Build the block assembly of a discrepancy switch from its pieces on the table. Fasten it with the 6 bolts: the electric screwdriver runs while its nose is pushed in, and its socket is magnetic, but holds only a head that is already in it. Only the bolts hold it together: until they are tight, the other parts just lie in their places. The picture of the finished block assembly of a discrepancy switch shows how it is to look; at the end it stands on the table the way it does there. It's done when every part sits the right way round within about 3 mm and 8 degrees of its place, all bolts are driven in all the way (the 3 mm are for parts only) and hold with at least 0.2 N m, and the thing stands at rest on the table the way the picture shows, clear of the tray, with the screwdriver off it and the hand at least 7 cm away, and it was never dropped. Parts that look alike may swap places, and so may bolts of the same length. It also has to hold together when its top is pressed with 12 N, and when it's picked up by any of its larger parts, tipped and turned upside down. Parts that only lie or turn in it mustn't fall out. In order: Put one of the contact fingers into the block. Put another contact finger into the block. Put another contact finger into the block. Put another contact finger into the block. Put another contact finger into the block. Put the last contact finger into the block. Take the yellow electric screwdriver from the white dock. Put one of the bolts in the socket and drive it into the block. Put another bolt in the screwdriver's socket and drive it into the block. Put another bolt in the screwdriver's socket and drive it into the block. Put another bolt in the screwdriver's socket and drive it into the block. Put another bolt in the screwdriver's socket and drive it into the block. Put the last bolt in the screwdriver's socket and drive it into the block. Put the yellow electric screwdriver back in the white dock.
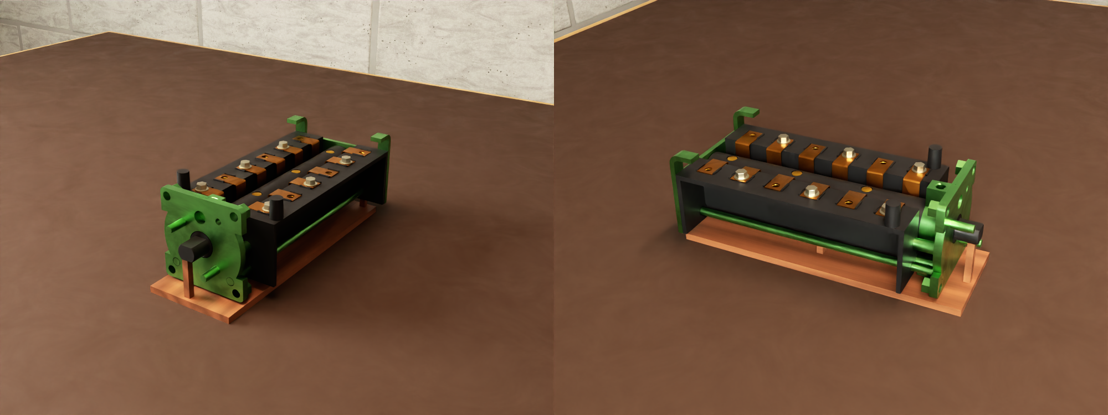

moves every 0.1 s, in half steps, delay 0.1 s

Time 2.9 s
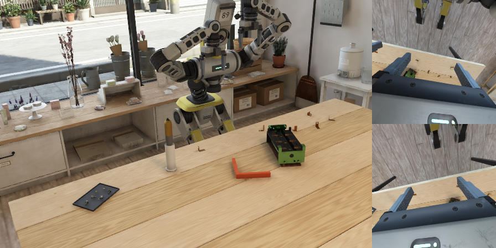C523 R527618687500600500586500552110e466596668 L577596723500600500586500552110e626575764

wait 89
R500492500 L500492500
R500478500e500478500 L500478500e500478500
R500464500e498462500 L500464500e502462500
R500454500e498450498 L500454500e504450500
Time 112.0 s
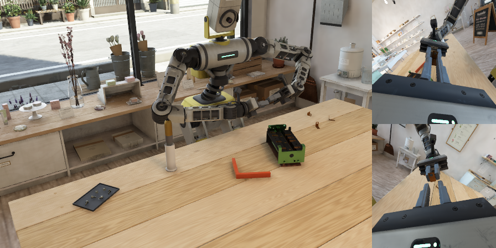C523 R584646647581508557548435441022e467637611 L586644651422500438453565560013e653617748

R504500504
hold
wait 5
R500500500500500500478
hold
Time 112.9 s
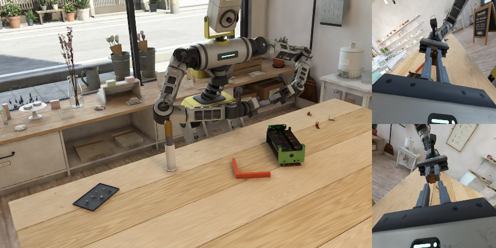C523 R585646648582508557548436440022e468637611 L586644651422500438453565560013e653617748

hold
hold
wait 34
L500500500500500502515
L500500500500500502511
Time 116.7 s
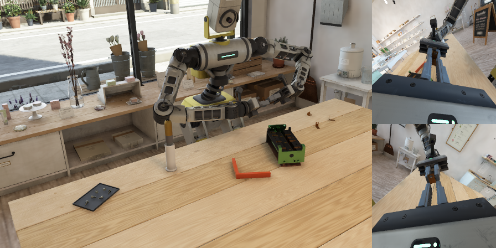C523 R585646648582508557548436440013e468637611 L586644651422500438453565560015e653617748

hold
hold
L507500505
L520500516
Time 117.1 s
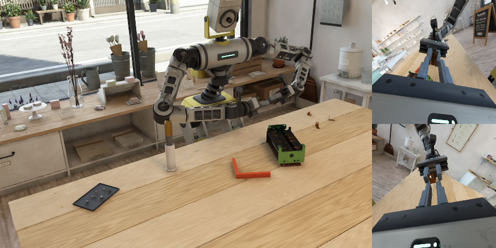C523 R585646648582508557548436440013e468637611 L586644651422500438452564560024e653618748

R494498497 L535502524504500498500
R478496486 L546504531514500499500
R467498473501500510500 L556504534528498497504
R473500469505500532500e484432467 L565508529548496495500
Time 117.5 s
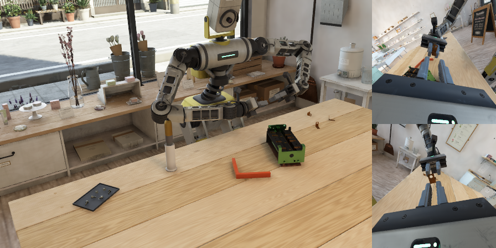C523 R582646646582509557549436440013e466636611 L594644657422505438452560564024e653610752

R488502467508502553500 L571512523562492495497
R502506464509506563500 L572516518568488493500
R512510463507510568500 L570518517568484493500
R520510464505514570500 L568518513565478491500
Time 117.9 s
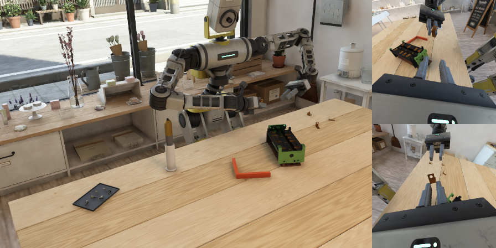C523 R580647638574536556567463436013e467618602 L610647662427537442450529581028e652594757

R524508465503518568500 L568518511563474491500
R527510467499524566500 L567516509563470489500e501480492
R529512467497528565500e597392502 L565516507561466487500
R529510467495530563500 L561518510559464484500
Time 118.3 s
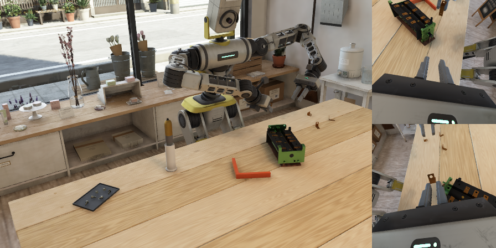C523 R585649631555569548566499425013e484595596 L624651664442567454435495576025e652588757

R529510467492532561500 L561518508554462482500
R527514471488536560500 L563522507552458480500e510614485
R525516473486538558500 L567526505548454477505
R525520473482540554500 L561530502545452473500
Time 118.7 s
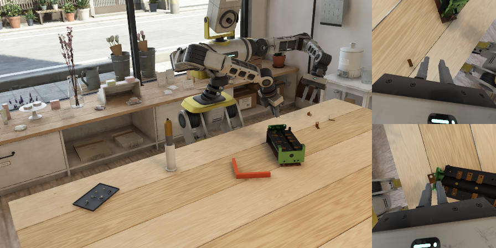C523 R591652624528591532541519411013e506577601 L638655666464589472414480548025e654600754

R523526473479538550500 L555536502543452471500
R516532480478534543500 L548544501539452470497
R509534487483528532500 L540550500531458471500
R503532494490514515500 L524550499522472478500
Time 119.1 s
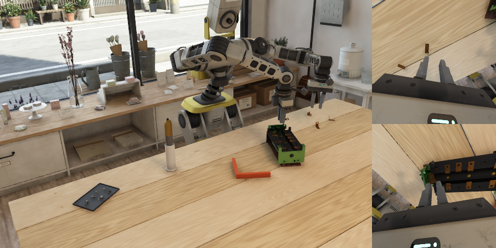C523 R595658619500599514508514401013e528573613 L650664666491599493401491509027e655619743

R500524498496504504500e510520497 L510546501513484487500
R498512500 L500538500
L496526500500498498500
L498512500
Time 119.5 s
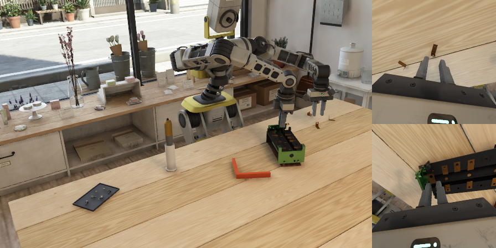C523 R595662618496599512503512401013e532577614 L652673666500600500400500498027e654624738

hold
hold
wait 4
R500504500500500498500
R500508500500500496500
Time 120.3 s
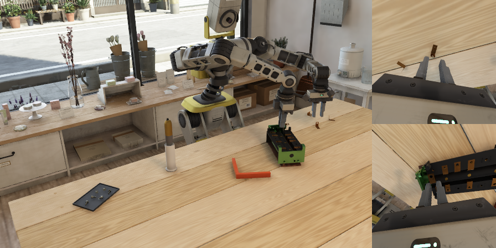C523 R595662619496599512504512401013e532577614 L652674666500600500400500498027e654624738

R500516500
R502522500
R504524500
R504522502
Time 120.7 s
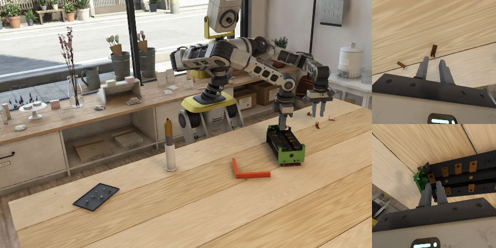C523 R596666618498599511504512401013e532578614 L652674666500600500400500498027e654624738

R502518502498500504500
R500514502499500508500e512522503
R500510502499498510500
R502506500501500510500e513524505
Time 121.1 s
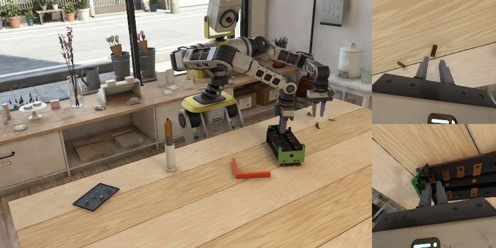C523 R596669619495599511504511401013e534582614 L652673666500600500400500498027e654624738

R502504498 Le498508500
R502504498500500500500e498514496
R502502498
R502500498e495510494
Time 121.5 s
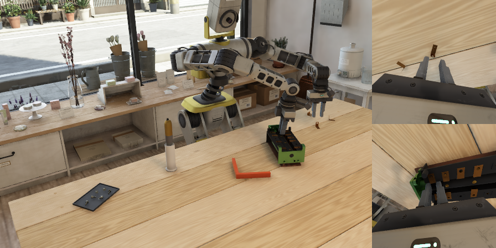C523 R596671618490599511503512401013e536586614 L652674667500600500400500498027e653625738

L500500500
hold
hold
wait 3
R502498498500500500515
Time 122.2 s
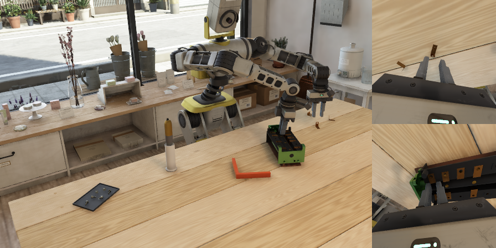C523 R596671618490599511504512401013e535588614 L652674666500600500400500498027e653625738

R502498498500500500504
hold
hold
hold
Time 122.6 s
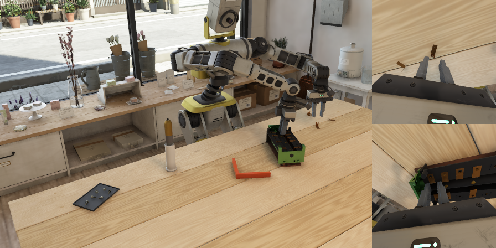C523 R596670618490599511504512401017e535588614 L652674666500600500400500498027e653625738

R500498500
R500494502
R500486502
R500478500
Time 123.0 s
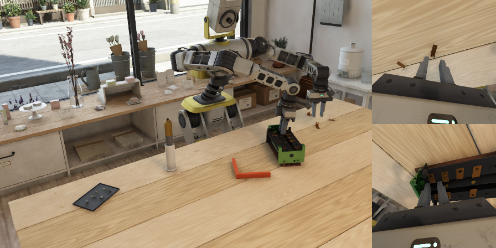C523 R596670618490599511504512401017e535587614 L652674666500600500400500498027e653625738

R498470500
R496468500
R496476498
hold
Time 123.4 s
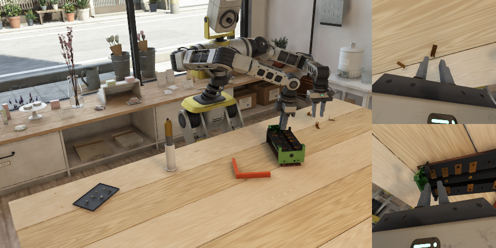C523 R596664618490599511504512401017e534584613 L652674666500600500400500498027e653625738

R500498500
hold
hold
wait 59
L502512500500504500500
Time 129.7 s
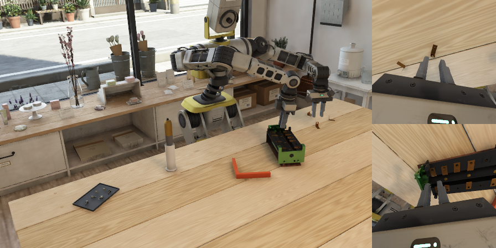C523 R596663618490599511504512401017e534583613 L652674666500600500400500498027e653625738

L506528495500508500500
L504538496500508500500
L500540498
L498534500500502500500
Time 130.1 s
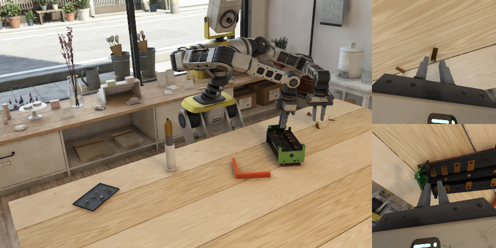C523 R596663618490599511504512401017e534583613 L652679666500600500400500502027e653627738

L500524500
L500514500
hold
hold
